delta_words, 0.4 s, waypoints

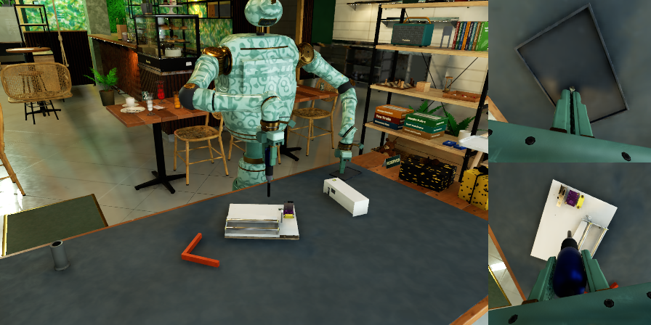R 90 486 1171, 0 100 0, 53 0 -85, 35. L 496 728 1613, -4 100 0, -2 0 -100, 2. Base. Camera 1505, 0 39 92, 100 0 0

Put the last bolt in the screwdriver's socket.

R up 1 close 10 L up 20 open 3 B500500500
